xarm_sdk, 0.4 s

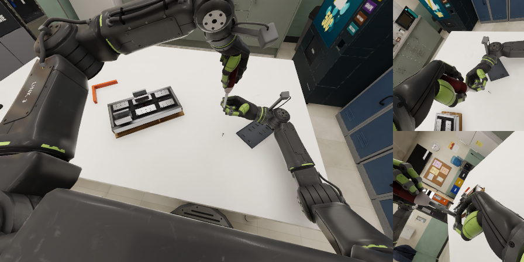R 476 0 155, -60 78 16, 79 61 -2, 0, tips 18 40 106, 19 52 107, 7 45 63, -10 43 56, -22 42 51. L 479 -8 276, -3 3 -100, -86 51 4, 26, tips 14 -24 124, 24 -64 125, 6 -66 125, -10 -43 56, -22 -42 51. Base. Head 12 56. Camera 94 14 557, 55 12 -83, 21 -98 0
right.set_servo_cartesian([476.2, -0.5, 155.4, -7.9, -80.9, -44.5])
right.set_gripper_position(0)
right.move_thumb(17.9, 39.8, 105.9)
right.move_index(19.1, 52.1, 107.5)
right.move_middle(6.9, 45.1, 62.5)
right.move_ring(-10.2, 43.1, 55.9)
right.move_little(-22.1, 41.8, 51.0)
left.set_servo_cartesian([479.0, -8.3, 275.5, 177.8, 0.4, -120.5])
left.set_gripper_position(231)
left.move_thumb(14.2, -23.6, 123.9)
left.move_index(24.1, -63.8, 125.4)
left.move_middle(5.9, -65.5, 124.9)
left.move_ring(-10.3, -42.9, 56.4)
left.move_little(-21.8, -41.9, 50.8)
base.move(0.0, 0.0, 0.0)
head.move(11.8, 55.6)

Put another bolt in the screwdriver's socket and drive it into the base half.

right.set_servo_cartesian([474.3, -2.1, 156.9, -7.9, -80.9, -44.4])
right.move_thumb(18.0, 42.9, 104.8)
right.move_index(20.1, 46.4, 103.4)
right.move_middle(6.9, 45.2, 62.4)
right.move_ring(-10.7, 43.5, 56.3)
right.move_little(-21.7, 41.8, 51.0)
left.set_servo_cartesian([478.4, -8.4, 276.5, 177.7, 0.2, -120.7])
left.set_gripper_position(101)
left.move_thumb(15.4, -39.7, 120.0)
left.move_index(22.0, -55.1, 122.5)
left.move_middle(6.0, -58.0, 122.7)
left.move_ring(-10.3, -42.6, 55.4)
left.move_little(-21.3, -41.5, 50.7)
base.move(0.0, -0.1, 0.0)
